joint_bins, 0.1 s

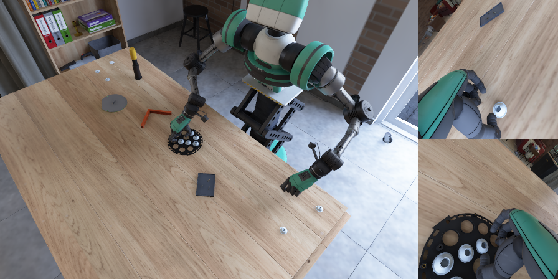R joints 44 35 -56 107 15 -82 66, 523 -115 784, 0 0 -100, 98 -18 0, 26, tips 16 18 107, 17 76 108, 6 44 74, -10 40 66, -21 39 60. L joints -31 42 36 116 74 -63 -38, 347 427 783, 0 0 -100, -89 46 0, 25, tips 17 -19 106, 17 -75 107, 6 -44 74, -10 -40 66, -21 -39 60. Torso joints 232. Base. Camera 1018 608 1774, -45 -48 -75, -73 68 1

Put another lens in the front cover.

128 128 128 128 128 128 128 71 128 128 128 128 128 128 128 128 128 128 128 128 128 128 128 127 126 128 128 128 129 126 67 128 128 128 128 128 128 128 128 128 128 128 128 128 128 128 128 128 128 128
